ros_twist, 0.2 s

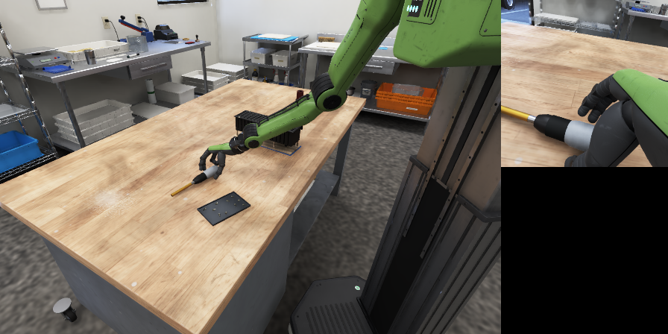R 528 -391 29, 43 21 -88, 67 -73 15, 53, tips 15 11 124, 24 80 126, 6 80 125, -10 40 71. Base. Camera 487 495 606, -11 -84 -54, -99 13 0

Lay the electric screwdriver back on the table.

twist: {linear: {x: 0.000, y: -0.004, z: 0.089}, angular: {x: 0.00, y: 0.00, z: 0.00}}
gripper: {position: 0.052}
thumb: {thumb_x: 0.000, thumb_y: 0.000, thumb_z: 0.000}
index: {index_x: 0.000, index_y: 0.000, index_z: 0.000}
middle: {middle_x: 0.000, middle_y: 0.000, middle_z: 0.000}
ring: {ring_x: 0.000, ring_y: 0.000, ring_z: -0.021}
cmd_vel: {linear: {x: 0.000, y: 0.000}, angular: {z: 0.00}}
